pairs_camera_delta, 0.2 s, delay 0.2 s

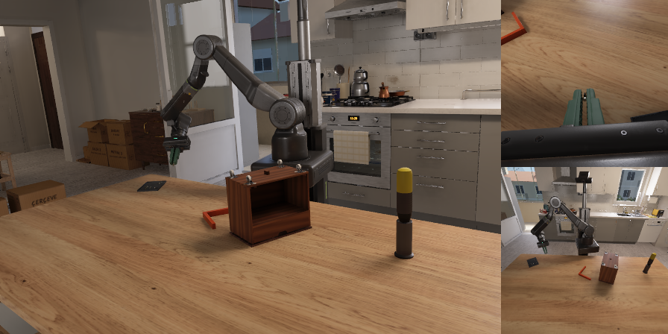R -331 -24 1815, -6 82 -56, -98 6 20, 6. Base. Camera 503, -7 -97 -23

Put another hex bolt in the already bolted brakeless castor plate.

position x=+49 y=-17 z=-50 rotation rx=+6.5 ry=-15.1 rz=-4.6 grip=-6 | base forward=+0 left=+0 turn_left=+0.0
